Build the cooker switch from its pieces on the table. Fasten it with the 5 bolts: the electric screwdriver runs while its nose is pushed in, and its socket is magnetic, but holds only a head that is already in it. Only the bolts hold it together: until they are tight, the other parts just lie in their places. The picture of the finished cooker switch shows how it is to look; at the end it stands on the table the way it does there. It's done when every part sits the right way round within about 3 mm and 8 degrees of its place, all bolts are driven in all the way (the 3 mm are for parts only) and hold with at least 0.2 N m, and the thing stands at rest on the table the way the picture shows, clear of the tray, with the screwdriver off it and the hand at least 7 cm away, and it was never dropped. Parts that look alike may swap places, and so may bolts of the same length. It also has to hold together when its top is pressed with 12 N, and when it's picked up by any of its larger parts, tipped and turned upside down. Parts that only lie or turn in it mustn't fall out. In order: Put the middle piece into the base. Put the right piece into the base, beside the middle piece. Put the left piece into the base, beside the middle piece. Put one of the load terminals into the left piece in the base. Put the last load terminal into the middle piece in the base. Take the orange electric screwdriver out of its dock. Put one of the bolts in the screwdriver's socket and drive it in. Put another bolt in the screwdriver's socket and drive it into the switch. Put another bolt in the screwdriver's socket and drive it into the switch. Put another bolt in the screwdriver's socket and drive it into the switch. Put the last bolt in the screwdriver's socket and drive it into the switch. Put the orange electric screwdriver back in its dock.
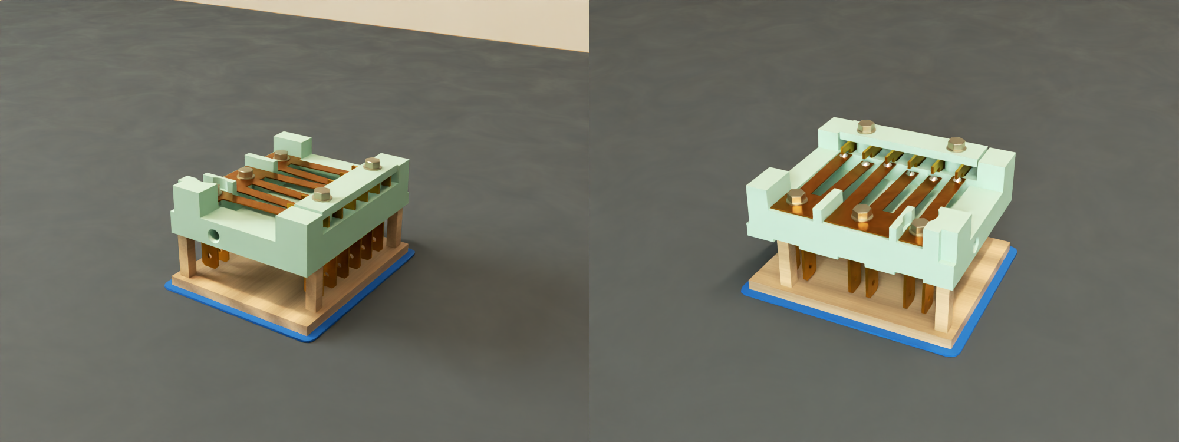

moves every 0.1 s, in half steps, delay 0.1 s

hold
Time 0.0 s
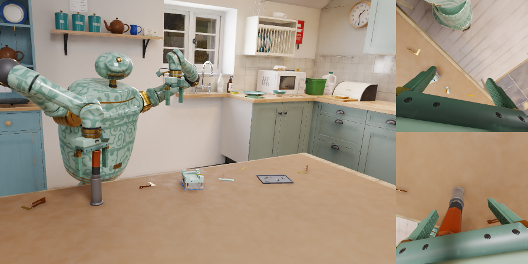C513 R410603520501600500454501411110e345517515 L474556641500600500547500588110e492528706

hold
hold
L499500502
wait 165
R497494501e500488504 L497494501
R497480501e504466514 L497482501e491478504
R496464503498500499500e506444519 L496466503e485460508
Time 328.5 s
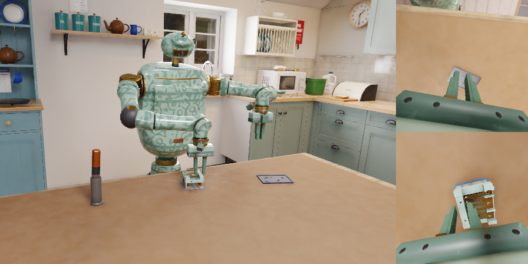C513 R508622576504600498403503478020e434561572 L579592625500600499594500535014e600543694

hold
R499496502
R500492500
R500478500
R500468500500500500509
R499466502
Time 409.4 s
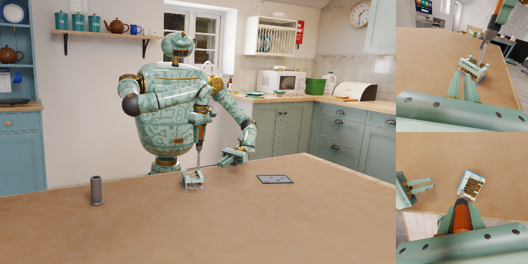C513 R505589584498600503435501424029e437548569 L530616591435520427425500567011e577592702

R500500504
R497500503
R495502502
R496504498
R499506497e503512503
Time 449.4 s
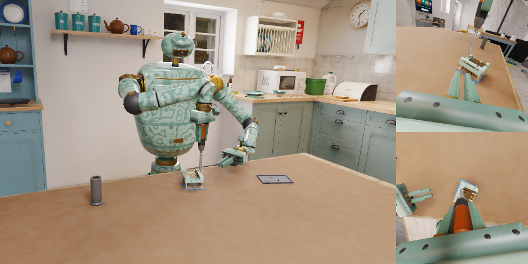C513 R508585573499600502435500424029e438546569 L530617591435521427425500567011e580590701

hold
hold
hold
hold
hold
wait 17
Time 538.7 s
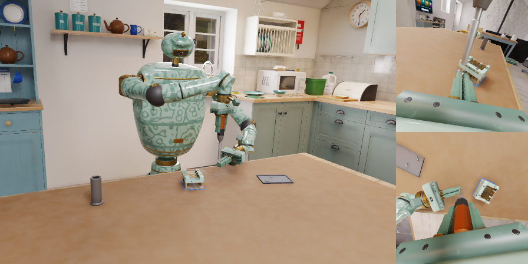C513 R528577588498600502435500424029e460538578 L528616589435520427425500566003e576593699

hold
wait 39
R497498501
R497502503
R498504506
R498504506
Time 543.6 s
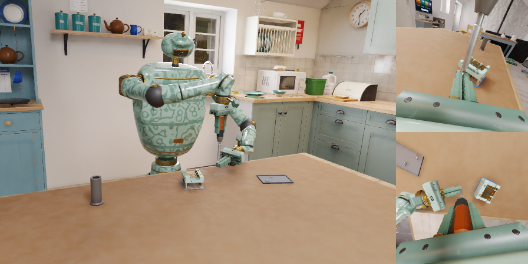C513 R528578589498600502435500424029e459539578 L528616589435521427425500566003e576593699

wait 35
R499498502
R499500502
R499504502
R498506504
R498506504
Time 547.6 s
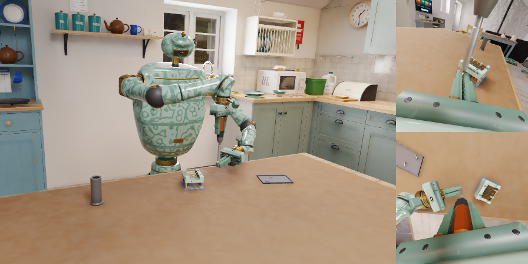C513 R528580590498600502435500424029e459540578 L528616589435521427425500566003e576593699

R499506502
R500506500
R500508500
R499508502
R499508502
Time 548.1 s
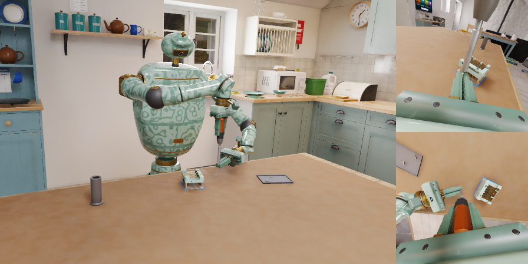C513 R528581590498600502435500424029e459541578 L528617589435522427425500566003e576593699

R498510499 L498494499493500506500
R498510499 L496494498486500512500
L494494498483500514500
R498506504e499516502 L496494498480500515500
R500506504501500498500 L496496498483500514500
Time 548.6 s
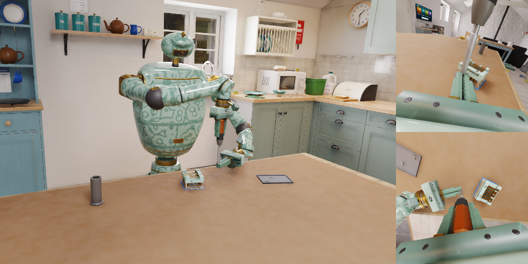C513 R528582590498600501435500424029e459542578 L527616588433506426426500567003e568600700

L496496498488498512500
R499498502 L496494498493498506500
R499492502
R499492502
hold
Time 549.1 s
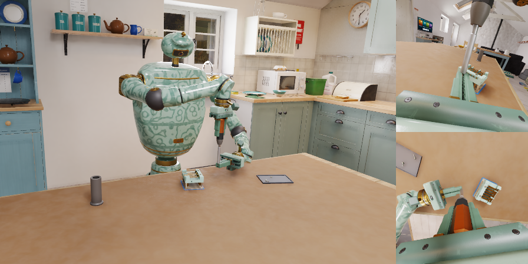C513 R528582590498600501435500424029e459542578 L527616588434500425425500566003e563603700

hold
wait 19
L500500500500500500515
L500500500500500500508
hold
hold
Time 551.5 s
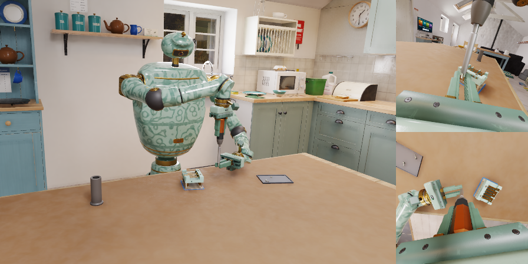C513 R528582590499600502435501424029e459542578 L527616588434500425425500566011e563603700

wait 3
L499500502
R499496502 L498500504503502497500
R499490502 L504500506510502491500
R499482502 L512500512518500484500
R492480499 L514502517519500482500
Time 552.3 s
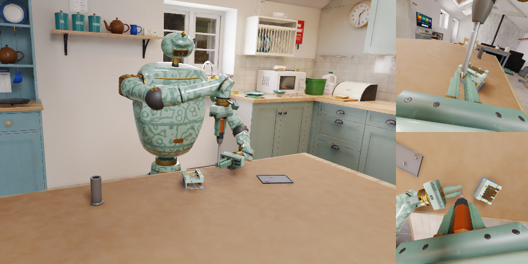C513 R528580590499600502435501424029e459541578 L528616589434510426425500567011e569599701

R477480497 L513502516515500485500
R456488492 L509500510510500491500
R436496486
R422504484
R418510484e424514470
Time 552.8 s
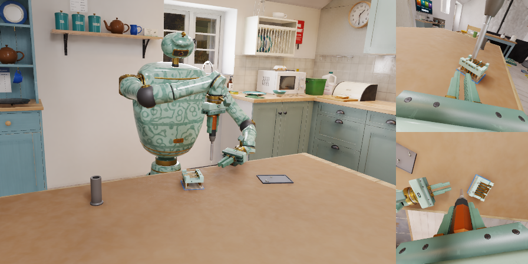C513 R515578587499600502435501424029e447539572 L530617592435520427425500566011e576593702

R415512485
R414514483
R419516485
R430520490e433524493
R454522496
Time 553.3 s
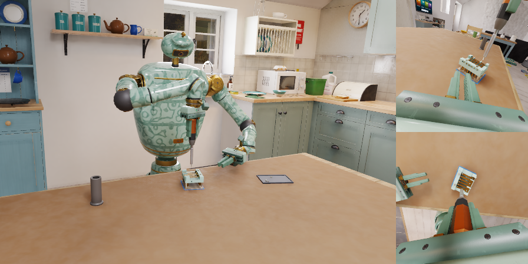C513 R494583583499600502435501424029e426545567 L530617591435520427425500567011e576593702

R478522499
R496514500
R500504500
hold
hold
hold
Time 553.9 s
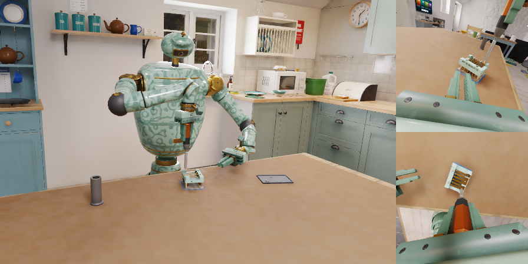C513 R491587582499600502435501424029e423548567 L530617591435520427425500567011e576593702

hold
hold
hold
hold
hold
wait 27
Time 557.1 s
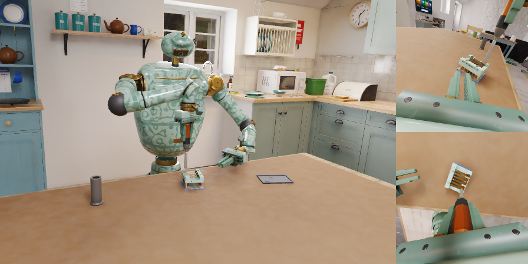C513 R491587582499600502435501424029e423548567 L530617591435520427425500567011e576593702

hold
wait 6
R499502502
R498506504
R497506503
R497504501
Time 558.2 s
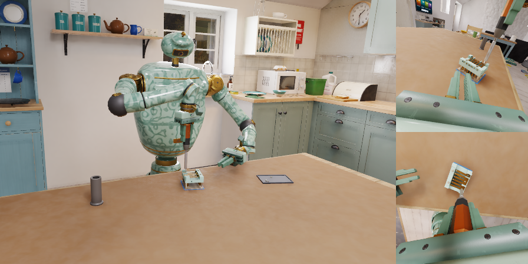C513 R491588583499600502435501424029e423548567 L530617591435520427425500567011e576593702

R498504499
hold
R500500500
hold
R501498503
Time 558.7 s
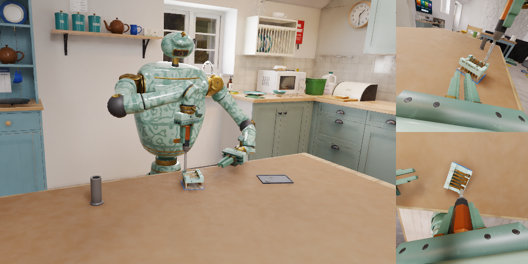C513 R491589582499600502435501424029e423549567 L530617591435520427425500567011e576593702

R498496504
R497496503
R496498500
hold
R501498498
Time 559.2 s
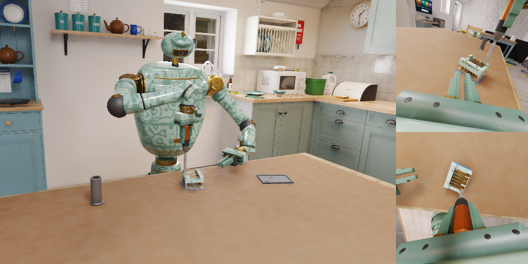C513 R490589583499600502435501424029e422549567 L530617591435520427425500567011e576593702

R502498501
R502498505
hold
R497496503
R497498503
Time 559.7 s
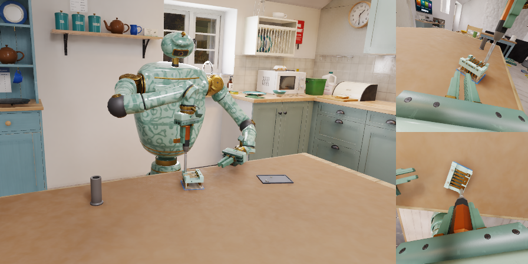C513 R491589583499600502435500424029e423549567 L530617591435520427425500567011e576593702

R499500502
R500500500
hold
hold
hold
hold
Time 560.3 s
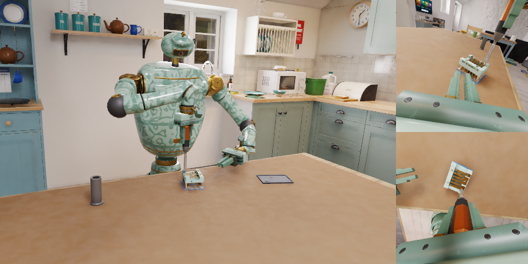C513 R491590583499600502435501424029e422550567 L530617591435520427425500567011e576593702

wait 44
R500500500
R502502501
R502502501
R500502500
hold
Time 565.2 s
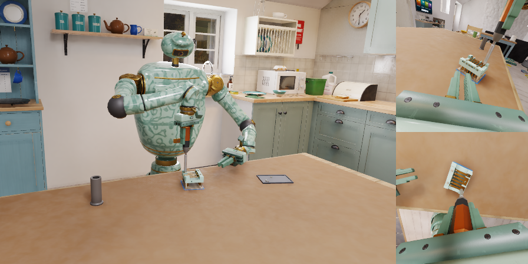C513 R491590583499600502435501424029e423550567 L530617591435520427425500567011e576593702

R499500502
R498500504
hold
R497498501
R496498498
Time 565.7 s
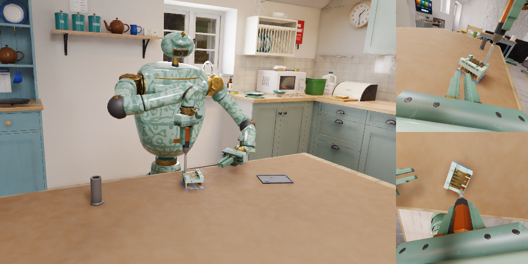C513 R491591583499600502435501424029e422550567 L530617591435520427425500567011e576593702

hold
R501498498
R503500499
hold
R501500503
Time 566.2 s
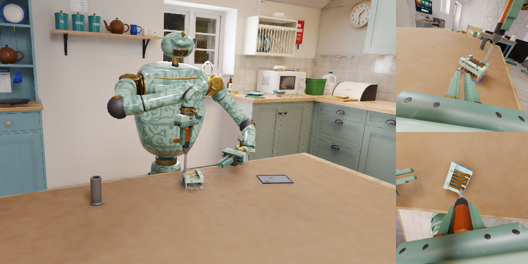C513 R491591582498600502435501424029e423550567 L530617591435520427425500567011e576593702

R500500504
hold
R499500502
R497502501
R500504500
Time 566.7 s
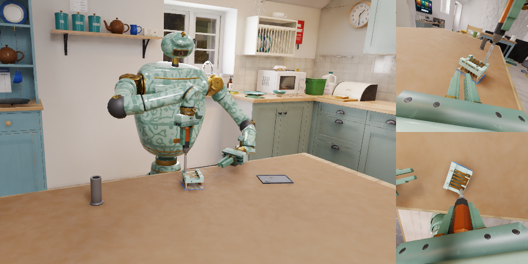C513 R491591583499600501435500424029e422550567 L530617591435520427425500567011e576593702

R500506500
R498506499
hold
R501504498
R502504501
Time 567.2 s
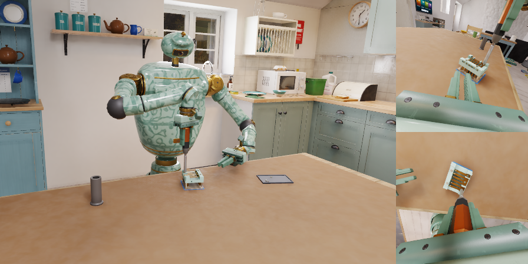C513 R491591582499600502435501424029e422551567 L530617592435520427425500567011e576593702

hold
R501504503
R499504502
R497504501
R496506500
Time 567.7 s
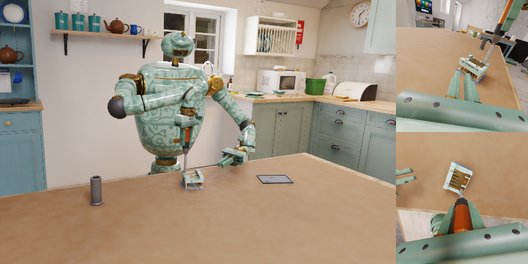C513 R491592583499600502435500424029e422551567 L530617592435520427425500567011e576593702

R497506501
hold
hold
hold
hold
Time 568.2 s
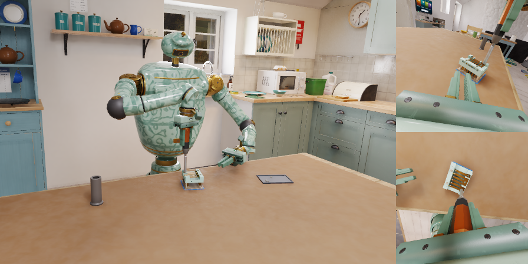C513 R491592583499600502435501424029e422551567 L530617592435520427425500567011e576593702

hold
hold
hold
hold
hold
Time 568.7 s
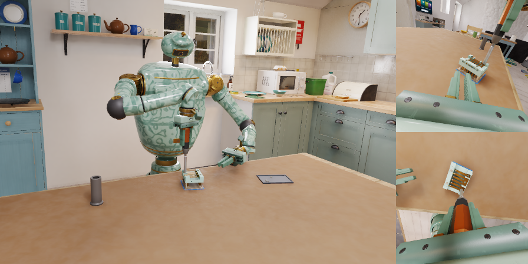C513 R491592583499600502435501424029e422551567 L530617592435520427425500567011e576593702

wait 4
L494500499
L485500500
R500506500 L475498498
R500508500 L467498495
L461500494
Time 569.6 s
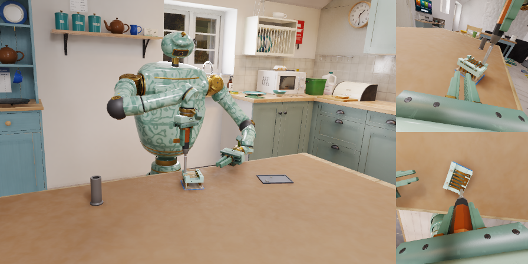C513 R491592583499600502435501424029e422551568 L525616591435520427425500567011e575594701

L458502497501500498497
L458502497
R500506500 L458502497500500500497
L459500495
L459500493
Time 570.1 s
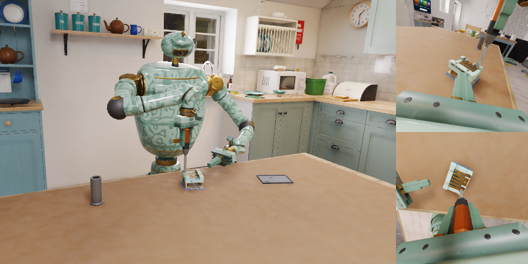C513 R491592583499600502435501424029e422552568 L514617590435520427425500567000e574595697

R499506502 L459500493
R499508502 L459498493e506492470
L466502494
R499506502 L476510496
L486512498
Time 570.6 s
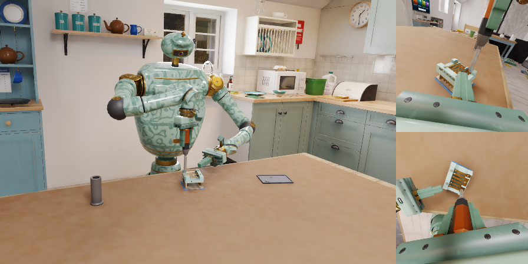C513 R491593583499600502435500424029e422552567 L505618588435520427425500567000e574594691

R499506502 L494510499
L500508500
L502506501
R500508500
hold
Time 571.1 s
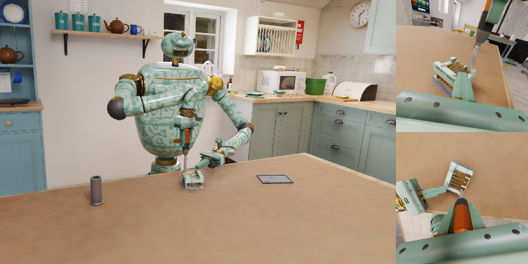C513 R491593583499600501435500424029e422552568 L504619588435520427425500567000e572596691

L500506500
R500506500
hold
hold
hold
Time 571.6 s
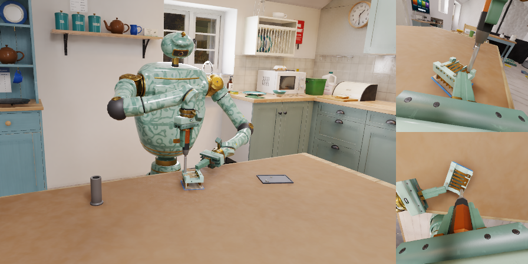C513 R491593583499600502435500424029e422552568 L504619588435520427425500567000e572596691

R500506500
hold
hold
hold
hold
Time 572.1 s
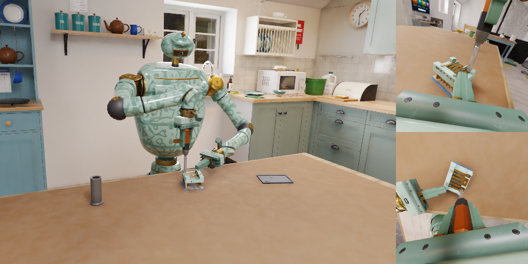C513 R491593583499600502435500424029e422552568 L504619588435520427425500566000e572596691

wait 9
R500502500
R500482500
R499468497e502480496
R498474499
R500488500 L501506503
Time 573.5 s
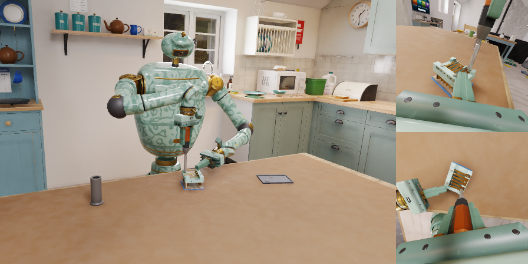C513 R491589582499600502435501424029e422549567 L504619588435520427425500567000e572596691

L501504503
L505502504501500498500
L511492509498502490500
L520484513492506479500
L531484513479512458500
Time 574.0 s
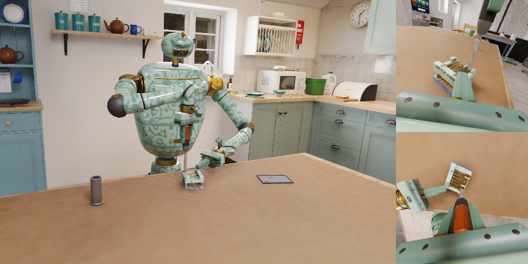C513 R491589582499600502435501424029e423549567 L505618589435522427426505567000e576592692

L538494512468518438500
L546502509464524428500
L550506511462528425500
L550508511462532425500
L547510512462536425500
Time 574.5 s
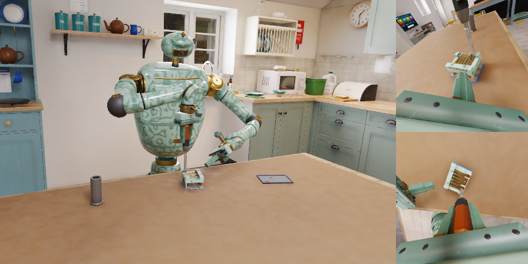C513 R491589582499600502435501424029e423549567 L519618592440540431469568567000e585582693

L545510513465540429500
L545508513467542429500
L545508511467546429500
L544508510468548432500
L546506509470550433500
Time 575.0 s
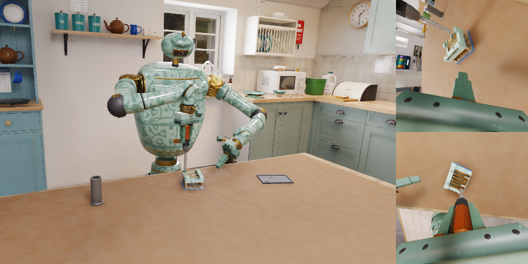C513 R491589582499600502435501424029e423549567 L532621595446558439544582538000e591573692

L546506509470554433500
L547506507473558436500
L548508510474560439500
L547508512474562439500
L546506513476564440509
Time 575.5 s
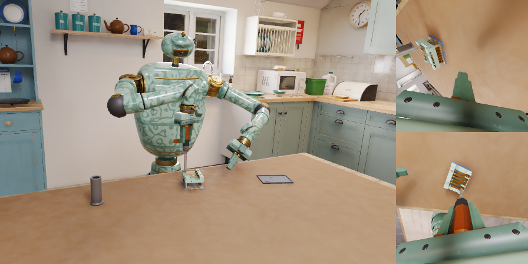C513 R491589582499600502435501424029e423549567 L544623596453571448587547487000e594567692

L547506512479566443500
L550506511482570446500
L550506511483572447500
L550502511485572450500
L549504512486576452500
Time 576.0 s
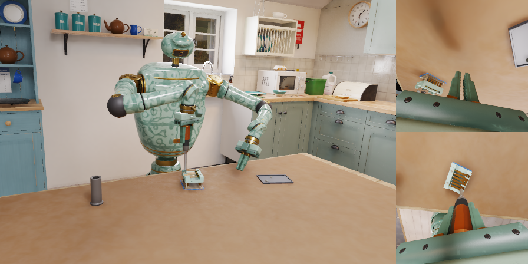C513 R491589582499600502435501424029e423549567 L557624599464584460570496429008e595563690

L547504512487578453500e503484488
L549504512490578457500
L551504513492580457500
L548504514495582461500
L546502513496582463500
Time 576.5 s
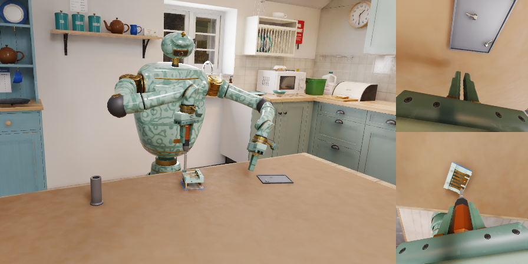C513 R491589582499600502435501424029e423549567 L570625602476593474497472404008e595560687

L547504512499584467500
L547506512502584470500
L545506511504584471500
L547504512505586474500
L548502514508586477500
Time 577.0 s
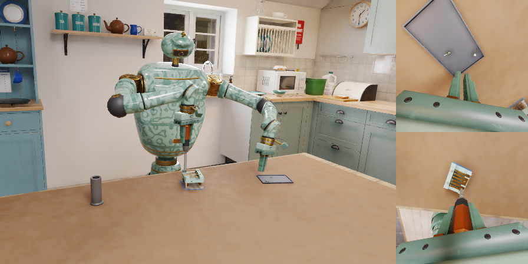C513 R491589582499600502435501424029e423549567 L584627606490599490418487444008e594559683

L546502513511584481500e497492481
L537502509509568484500
L526500505507546490500
L514500504504524495500
hold
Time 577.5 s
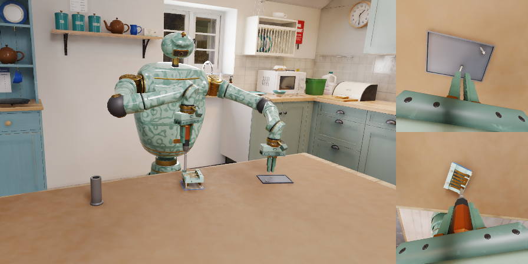C513 R491589582499600502435501424029e423549567 L593628608499600500400499494008e593559679

hold
hold
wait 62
L499500502
L499506502500502500500
L499514502500504500500
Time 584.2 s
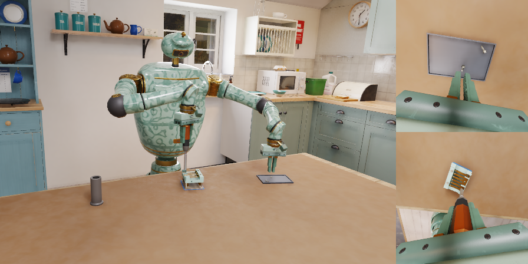C513 R491589582499600502435501424029e423549567 L593628609500600500400500495008e593559679

L500520500
L500524500499502497500
L499522502499502497500
L498516504
L499508502
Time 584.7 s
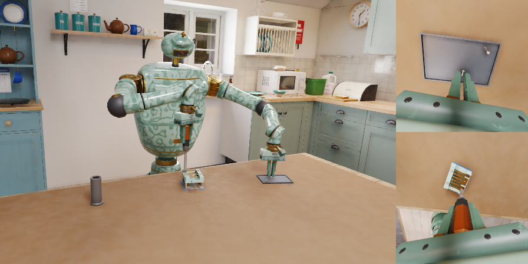C513 R491589582499600502435501424029e423549567 L593634609501600500400501497008e592562679

L497504501
hold
L498502499500500500497
hold
hold
hold
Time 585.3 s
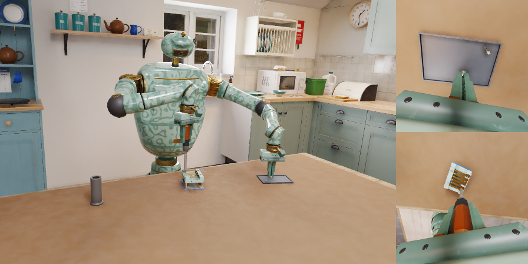C513 R491589582499600502435501424029e423549567 L593634609501600500400501497003e592562679

hold
L499502502500500500497
hold
hold
L500502500500500500505
